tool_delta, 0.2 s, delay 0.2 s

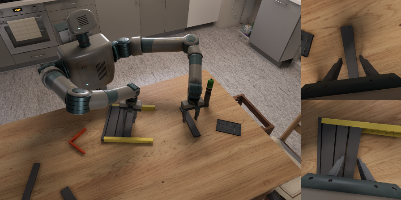R -153 1080 899, -15 99 2, 99 15 -6, 52. L 234 1095 910, 0 100 0, -97 0 -25, 70. Base. Camera 1114, -1 71 71, 100 2 0

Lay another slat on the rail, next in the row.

R500501502499500500499 L500500503500500500460 B500500500
